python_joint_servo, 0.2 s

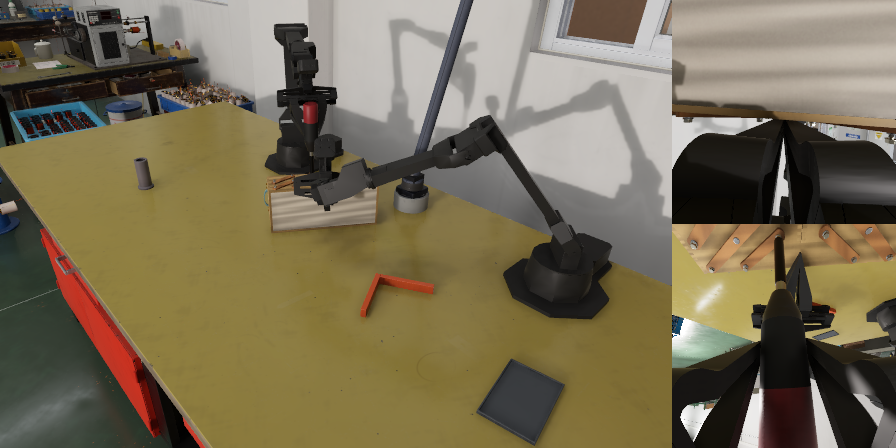R joints 58 -16 111 1 38 -1, 281 -110 265, 38 63 -68, -85 52 1, 36. L joints 50 40 74 77 72 -109, 271 -75 135, -58 -75 -31, 79 -61 -1, 0. Camera 1002 781 664, -58 -64 -50, -74 67 1
right.servo_j([1.015, -0.277, 1.944, 0.017, 0.655, -0.014])
right.gripper.move(0.036)
left.servo_j([0.872, 0.697, 1.289, 1.350, 1.258, -1.910])
left.gripper.move(0.000)

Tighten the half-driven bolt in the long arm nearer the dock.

right.servo_j([1.015, -0.277, 1.927, 0.017, 0.670, -0.014])
right.gripper.move(0.026)
